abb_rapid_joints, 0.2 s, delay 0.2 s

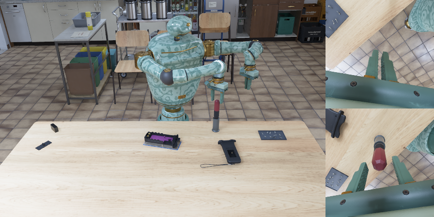R joints 99 -2 -82 77 -134 120 -78, 483 70 215, 0 0 -100, -91 -42 0, 50. L joints 105 61 -85 110 -126 120 -71, 468 300 241, 0 0 -100, -98 -18 0, 8. Torso joints 274. Base. Camera 1867 -859 1078, -81 34 -48, 40 91 -4
T_ROB_R: MoveAbsJ [98.5,-1.6,-82.2,76.9,-134.4,120.1,-77.5], vmax, fine, tool0;
T_ROB_R: g_MoveTo 50.3;
T_ROB_L: MoveAbsJ [104.7,60.8,-85.1,110.1,-125.8,120.2,-70.9], vmax, fine, tool0;
T_ROB_L: g_MoveTo 7.8;
Set_torso [274.0];
Set_base [0.0,0.0,0.0];

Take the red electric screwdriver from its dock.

T_ROB_R: MoveAbsJ [91.7,-1.6,-83.6,76.6,-138.4,115.5,-75.7], vmax, fine, tool0;
T_ROB_L: MoveAbsJ [105.0,60.8,-85.0,110.3,-125.7,120.5,-71.0], vmax, fine, tool0;
T_ROB_L: g_MoveTo 8.9;
Set_torso [272.4];
